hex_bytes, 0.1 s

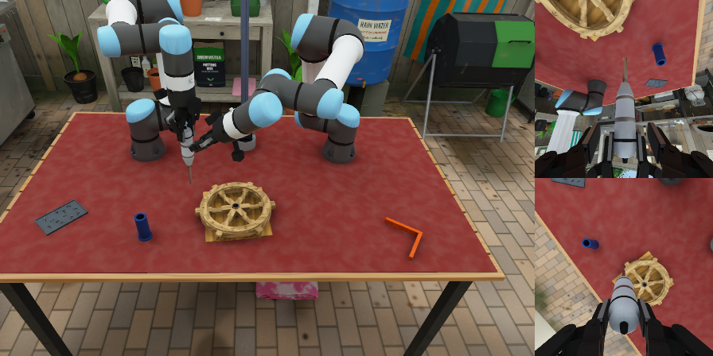R -216 622 917, -1 100 0, 51 1 86, 37. L -168 635 891, -67 64 39, -50 -1 -86, 63. Camera 1001, 2 65 76, 100 -4 0

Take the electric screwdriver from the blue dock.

800800800800800800AE380A801809800800800449
